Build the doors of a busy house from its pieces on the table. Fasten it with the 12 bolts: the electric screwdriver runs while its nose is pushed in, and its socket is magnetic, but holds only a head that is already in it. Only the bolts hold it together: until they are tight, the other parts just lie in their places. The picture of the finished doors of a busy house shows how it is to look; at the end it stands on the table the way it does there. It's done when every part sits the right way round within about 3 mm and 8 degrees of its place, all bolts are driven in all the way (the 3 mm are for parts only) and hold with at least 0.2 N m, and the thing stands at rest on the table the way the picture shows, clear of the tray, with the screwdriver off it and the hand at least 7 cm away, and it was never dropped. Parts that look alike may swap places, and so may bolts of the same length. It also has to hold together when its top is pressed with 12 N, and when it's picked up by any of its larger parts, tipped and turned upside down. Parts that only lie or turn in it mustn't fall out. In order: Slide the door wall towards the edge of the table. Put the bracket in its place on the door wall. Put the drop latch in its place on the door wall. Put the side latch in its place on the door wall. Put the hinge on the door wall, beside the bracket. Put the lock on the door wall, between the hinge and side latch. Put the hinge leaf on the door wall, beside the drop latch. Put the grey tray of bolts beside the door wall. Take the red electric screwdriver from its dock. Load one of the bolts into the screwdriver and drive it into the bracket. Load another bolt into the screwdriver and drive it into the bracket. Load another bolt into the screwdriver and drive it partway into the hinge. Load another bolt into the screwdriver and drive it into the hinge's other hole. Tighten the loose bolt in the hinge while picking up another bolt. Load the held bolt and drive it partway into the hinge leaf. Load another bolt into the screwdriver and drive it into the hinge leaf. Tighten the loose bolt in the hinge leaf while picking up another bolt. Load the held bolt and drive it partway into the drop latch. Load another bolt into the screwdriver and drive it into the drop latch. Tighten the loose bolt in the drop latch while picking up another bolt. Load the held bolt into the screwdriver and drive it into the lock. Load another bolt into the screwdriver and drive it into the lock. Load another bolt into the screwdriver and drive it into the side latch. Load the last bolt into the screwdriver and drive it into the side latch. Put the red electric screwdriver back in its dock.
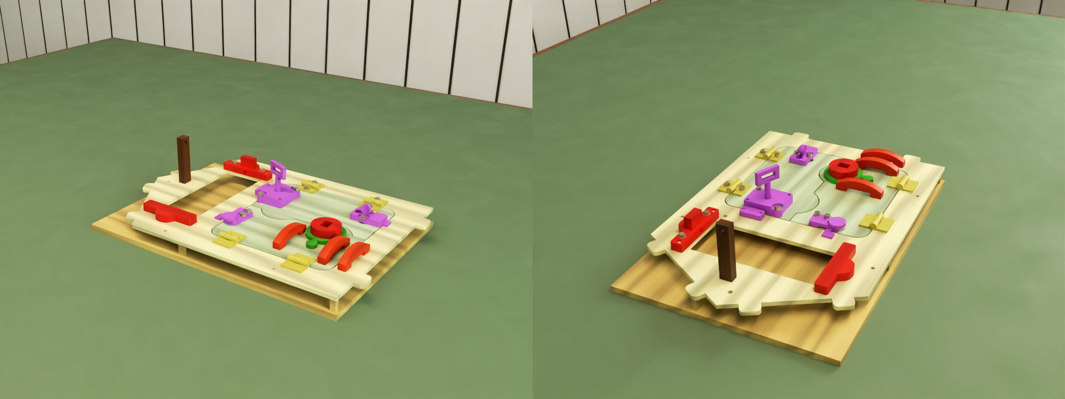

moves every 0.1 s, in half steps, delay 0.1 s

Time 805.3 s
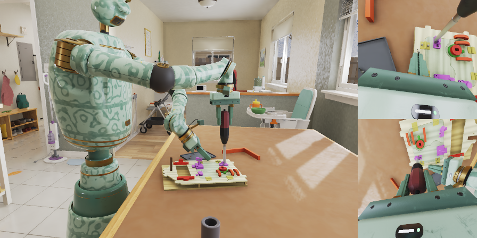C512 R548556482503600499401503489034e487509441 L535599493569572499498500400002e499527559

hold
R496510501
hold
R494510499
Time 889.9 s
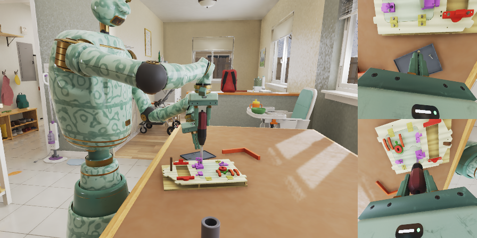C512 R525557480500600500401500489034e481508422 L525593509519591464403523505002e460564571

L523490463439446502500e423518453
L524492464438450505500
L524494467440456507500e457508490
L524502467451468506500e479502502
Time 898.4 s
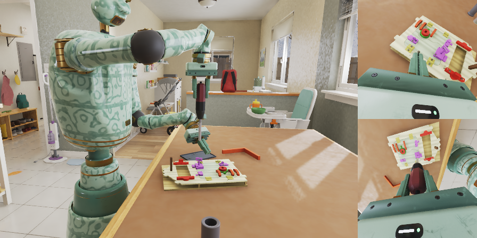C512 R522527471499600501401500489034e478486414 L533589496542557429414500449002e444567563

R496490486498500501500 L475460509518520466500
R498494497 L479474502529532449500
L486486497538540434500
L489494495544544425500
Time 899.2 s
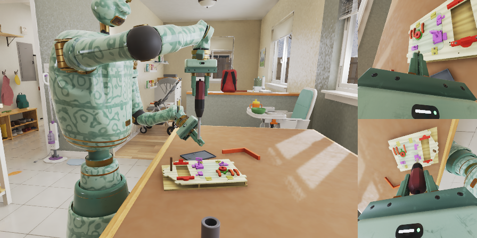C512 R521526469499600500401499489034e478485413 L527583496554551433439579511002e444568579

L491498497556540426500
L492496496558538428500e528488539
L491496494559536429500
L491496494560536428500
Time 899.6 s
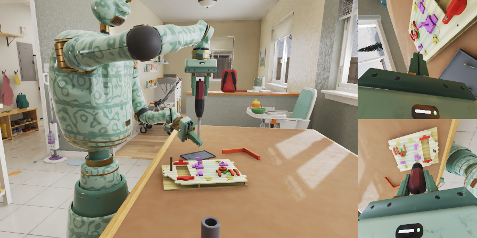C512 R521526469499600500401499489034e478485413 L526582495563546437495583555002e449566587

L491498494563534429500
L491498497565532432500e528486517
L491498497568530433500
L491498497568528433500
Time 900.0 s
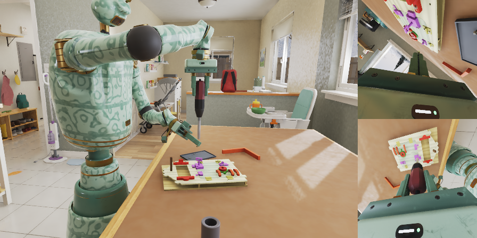C512 R521526469499600500401499489034e478485413 L524581494571540442549532581002e456563592

L491498494569528434500e536486507
L492496496572526435500
L492498498573524437500
L491496497574522438500e537484494
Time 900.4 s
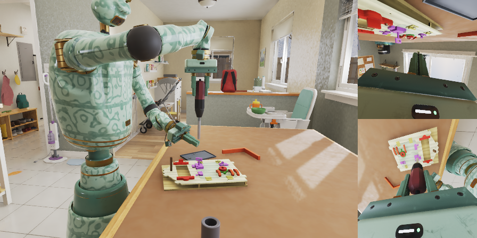C512 R521526469499600500401499489034e478485413 L522581493577533446563463568002e463560593

R498498501 L489494495577520439500
R501500509 L489494495578520440500
R503502522 L489496495579518442500e532486483
R506506544 L491496497582516443500
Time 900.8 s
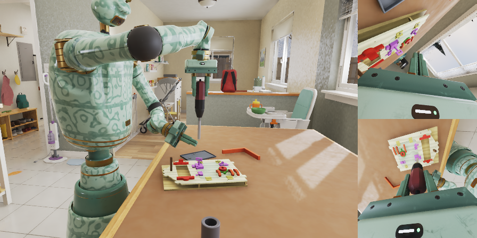C512 R522526470499600500401499489034e478486413 L520580492582527450546417530002e468558591

R509512564 L491496497583514444500
R509516571e530516555 L491496497584512446500e525488473
R509516564 L491498497584510446500
R505516540 L491496494585508448500
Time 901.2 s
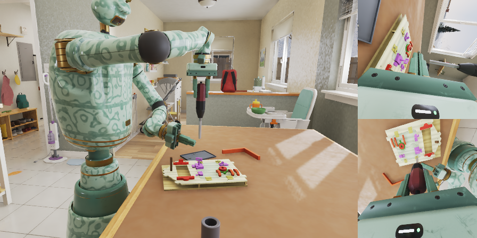C512 R524529483499600500401499489034e483487422 L518580491588520456508405471002e474555587

R502512518 L491496494588508451500e522490468
R498506504 L489494495589506453500
R498500501 L489496495587504454500
L492496496585502458500e515490466
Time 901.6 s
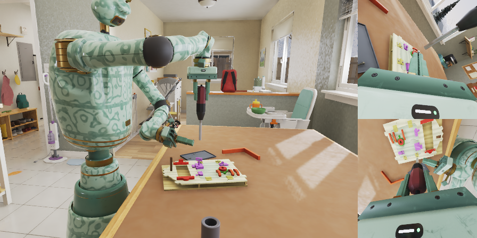C512 R524532486499600500401499489034e485490426 L517579490592513462476443421002e478553581

L498496494578500462500
L509498492559500473500
L519500489538500482500
L521500491518500491500
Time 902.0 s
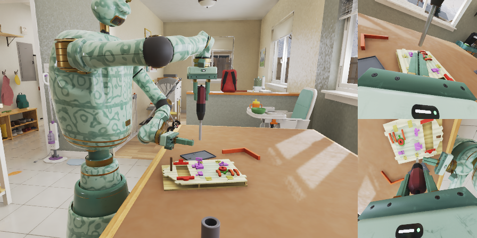C512 R524532487499600500401499489034e485490426 L517579489594508467467494406002e481551574

L518500495
L509500496
hold
hold
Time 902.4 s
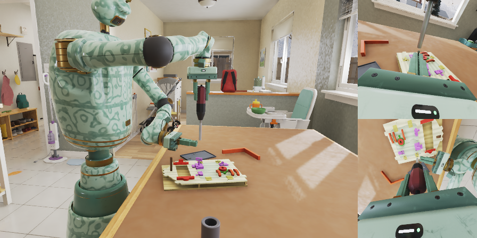C512 R524532487499600500401499489034e485490426 L521579487594507467467499405002e483550572

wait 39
L504500499
L511502498
L514502496
L513500494
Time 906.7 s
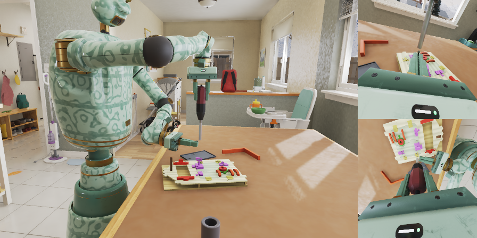C512 R524532487499600500401499489034e485490426 L522580487594507467467499405002e483550571

L509498496
L504494499
L500492500
L497490499
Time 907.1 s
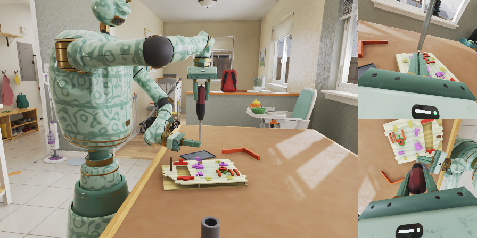C512 R524532487499600500401499489034e485490426 L524580486594507467467499405002e484549571

L497490499
L497488499
L496486501
L496486501
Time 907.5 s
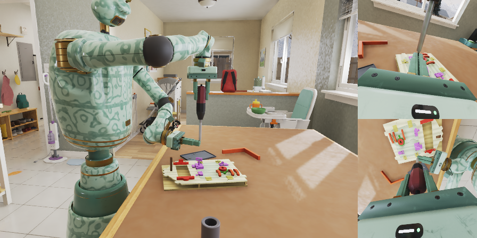C512 R524531487499600500401499489034e485489426 L524578486594508467467499405002e484549571

L498488501
L500488500
hold
L499490498
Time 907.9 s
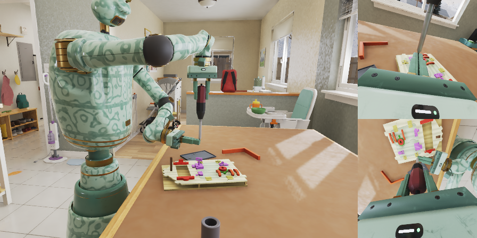C512 R524531487498600500401498489034e485489427 L524577486594508467467499405002e484549572

hold
hold
hold
hold
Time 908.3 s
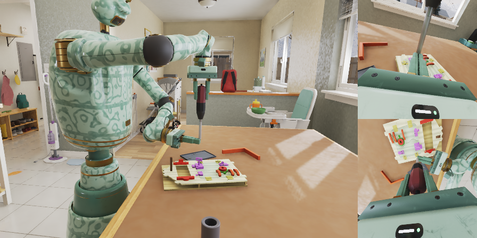C512 R524531487498600500401498489034e485489427 L524576486594508467467499405002e485548572

hold
hold
hold
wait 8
L498498501501500497515
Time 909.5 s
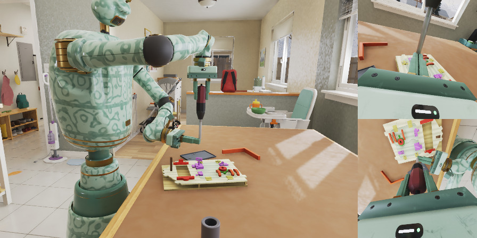C512 R524531487498600500401498489034e485489427 L524576486594508467467499405001e485548571

hold
hold
hold
R498494501
R498490501 L494500502
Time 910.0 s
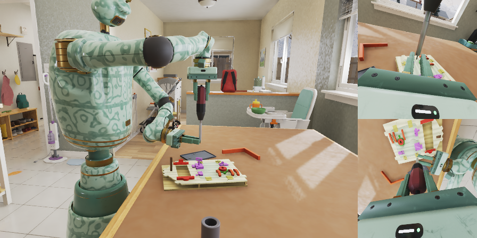C512 R524532487499600500401499489034e485490426 L524576486594506467467500405016e484548571

R498484497 L489500505502500503500
R497480492 L482500509504502507500e504498509
R495482482 L480504513513502513500
R488494465 L485510520527504525500
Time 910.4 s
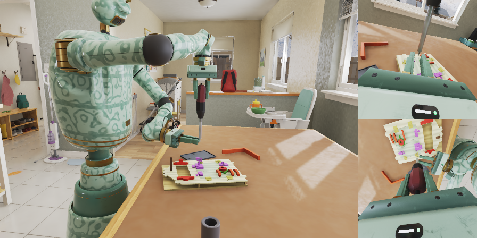C512 R524530486499600500401499489034e485488426 L522576487594509467467500406016e485549573

R484514448502500499500 L491514526537506538500
R482536437 L493516529544510548500e530466530
R483550442 L491518530548514554495
R488556457 L492516532550516556500
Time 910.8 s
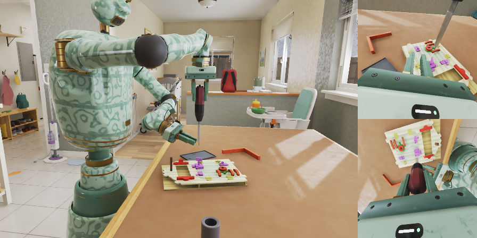C512 R521534475500600501401500489034e479493414 L519580493584545469459516410014e490542580

R493556478 L489516534548520557500
R496554493 L487516535545524559500
R497546499 L487514535541526561500
R498532501 L486510533538528561500
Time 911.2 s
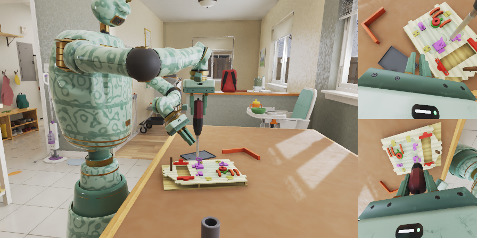C512 R520545470499600501401500489034e477500412 L517583499559578479440524423011e496535582

R500518500 L485508534534530561500
L484510537530528559500
L487520538522524550500
L493540536515518536500
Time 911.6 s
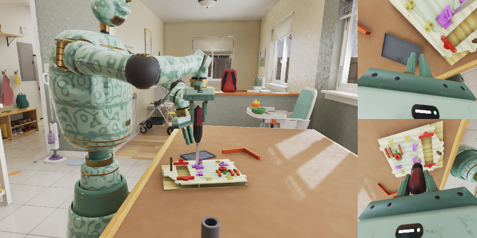C512 R520551470499600501401499489034e476503412 L514585507513599495417508445011e502525582

L498556533509510521500
L500560522
L498556511501500502500
R497496499 L499542503
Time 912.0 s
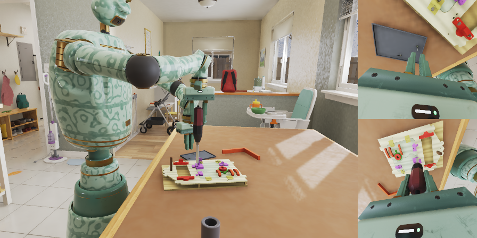C512 R520550470499600501401499489034e476503412 L513595513500600499413500451011e500529583

L501526502
hold
hold
hold
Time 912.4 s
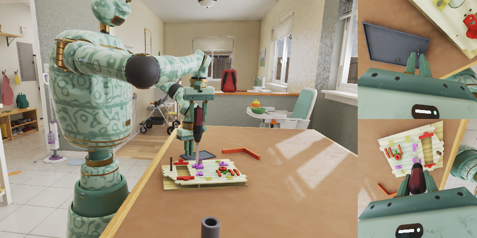C512 R520550470499600501401499489034e476503412 L513602513500600499413500451011e498532582

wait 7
R498498501
R498502501
R498506501
R498506501
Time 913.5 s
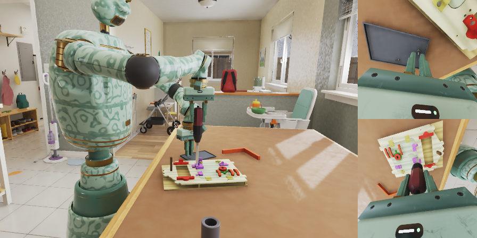C512 R520551470499600501401499489034e476504412 L513601513500600499413500451011e498532582

R498506501
R497508499
R499494498
hold
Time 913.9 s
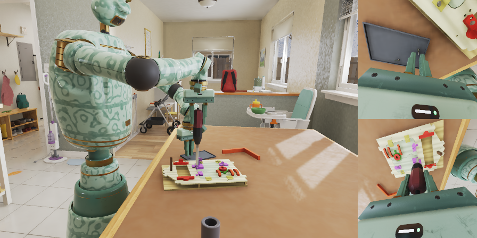C512 R520553470499600501401499489034e476505412 L513601513500600499413500451011e498532582

hold
hold
hold
hold
hold
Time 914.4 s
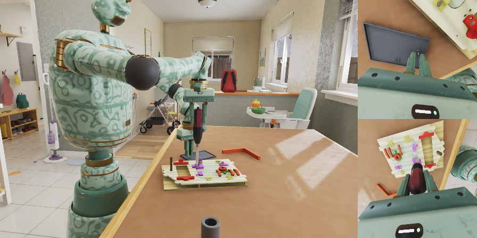C512 R520552470499600501401499489034e476504412 L513601513500600499413500451011e498532582

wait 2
R497496502
R496498505
hold
R497500502
R497500499
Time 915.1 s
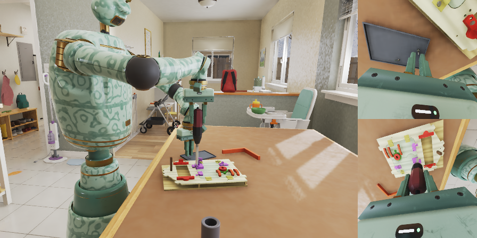C512 R520552471500600501401500489034e476504412 L513601513500600499413500451011e498532582

R496498498
R498498497
hold
R502500499
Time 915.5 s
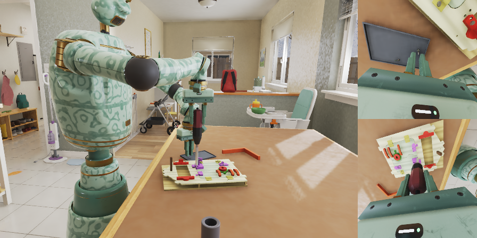C512 R520553470500600501401500489034e476505412 L513601513500600499413500451011e498532582

hold
R501498502
R501498502
R499498503
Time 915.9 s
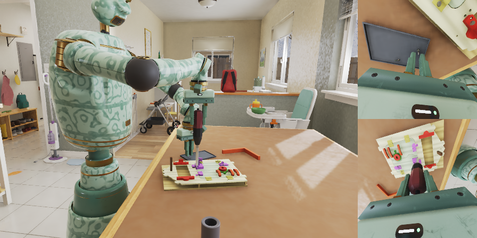C512 R520553470499600501401499489034e476505412 L513601513500600499413500451011e498532582

hold
R497498502
R497500502
R497500502
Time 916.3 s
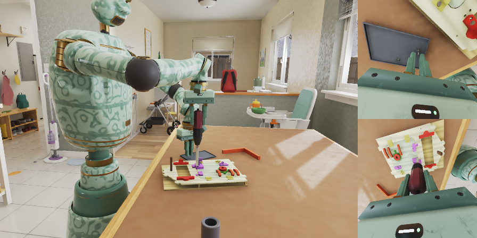C512 R520554471499600501401499489034e476505412 L513601513500600499413500451011e498532582

R497500499
hold
hold
hold
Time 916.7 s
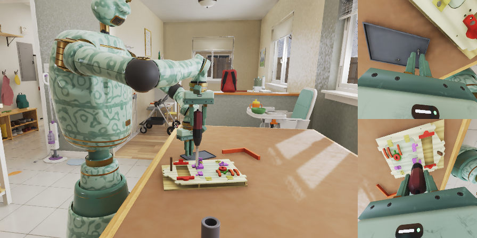C512 R520554471500600501401500489034e476506412 L513601513500600499413500451011e498532582

hold
hold
Re504456495
hold
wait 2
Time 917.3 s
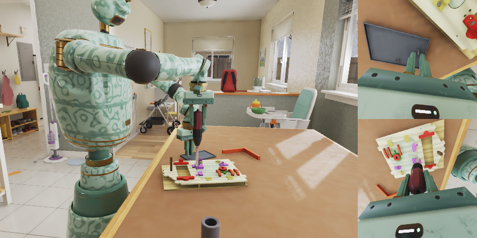C512 R520554471500600501401500489034e476500411 L513601513500600499413500451011e498532582

hold
R498502501
R498504501
R498506501
R499506498
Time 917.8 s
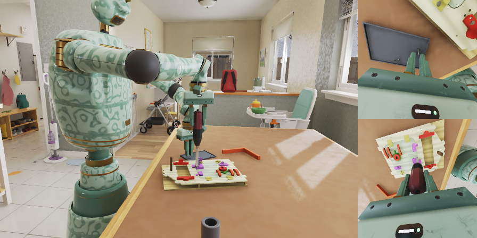C512 R520554471500600501401500489034e476501412 L513601513500600499413500451011e498532582

R499506498
R497506499
R498506501
hold
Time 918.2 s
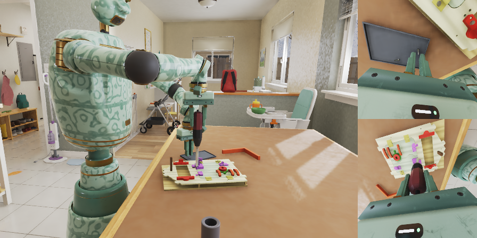C512 R520555471500600501401500489034e476501411 L513601513500600499413500451011e498532582

R498506501
hold
R497508499
hold
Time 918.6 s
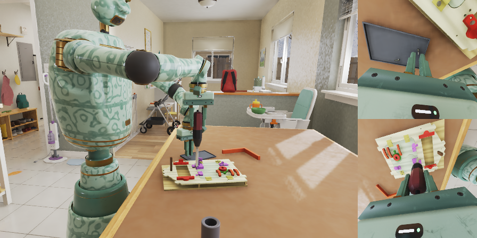C512 R520555471500600501401500489034e476501412 L513601513500600499413500451011e498532582

hold
hold
hold
hold
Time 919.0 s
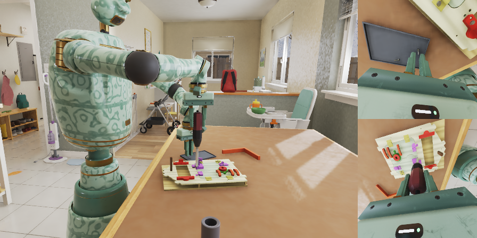C512 R520555471500600501401500489034e476501411 L513601513500600499413500451011e498532582

Re503486501
R500506500
hold
hold
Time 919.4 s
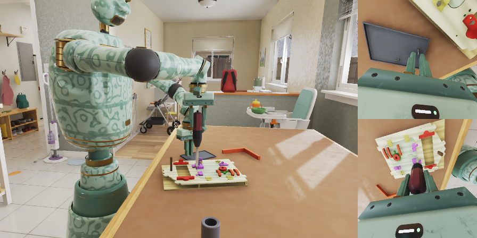C512 R520555471500600501401500489034e477499412 L513601513500600499413500451011e498532582

R497508499
hold
hold
hold
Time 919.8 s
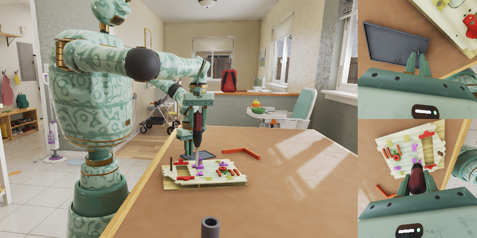C512 R520556471500600501401500489034e476499411 L513601513500600499413500451011e498532582

hold
R498508501
hold
hold
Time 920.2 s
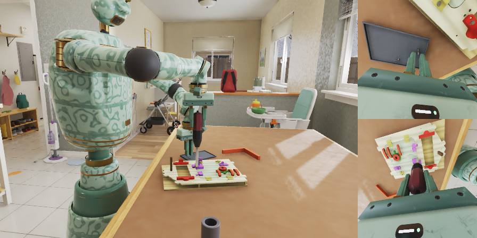C512 R520556471500600501401500489034e477499411 L513601513500600499413500451011e498532582

hold
hold
hold
hold
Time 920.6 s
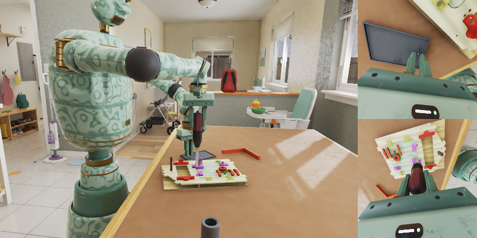C512 R520556471500600501401500489034e477499412 L513601513500600499413500451011e498532582

Re501496497
hold
hold
R500506500
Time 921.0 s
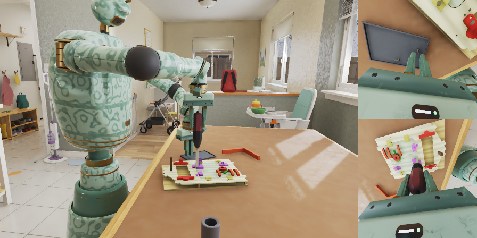C512 R520556471500600501401500489034e477498411 L513601513500600499413500451011e498532582

hold
R497508499
hold
hold
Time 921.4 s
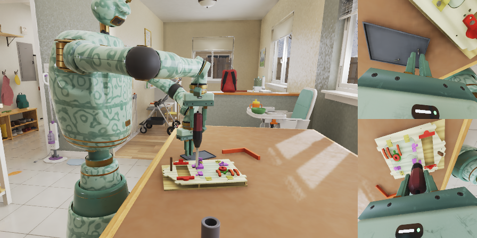C512 R520556471500600501401500489034e477498411 L513601513500600499413500451011e498532582

hold
hold
R500508500
hold
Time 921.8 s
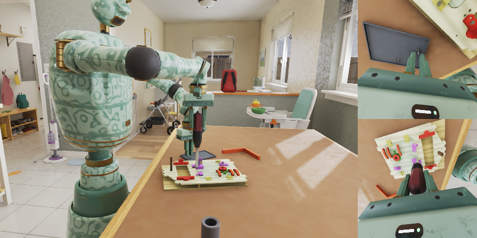C512 R520556471500600501401500489034e477498411 L513601513500600499413500451011e498532582

hold
hold
hold
hold
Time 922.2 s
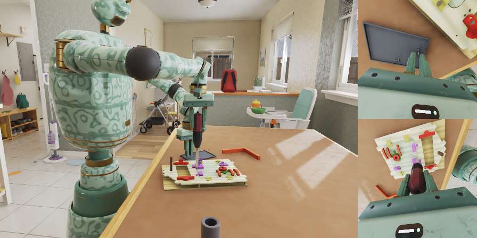C512 R520556471499600501401500489034e477499411 L513601513500600499413500451011e498532582

R497508499
hold
hold
hold
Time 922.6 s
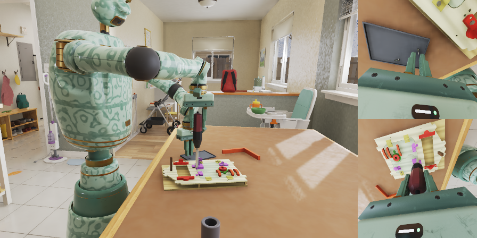C512 R520556471500600501401500489034e477499411 L513601513500600499413500451011e498532582

hold
hold
hold
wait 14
L499498498500498500500
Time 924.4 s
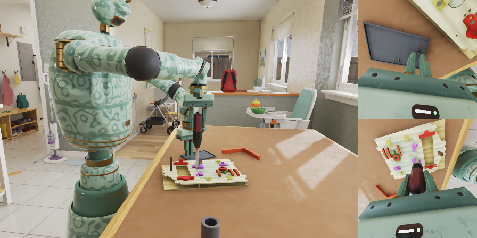C512 R520556471500600501401500489034e477499411 L513601513500600499413500451011e498532582

hold
hold
hold
hold
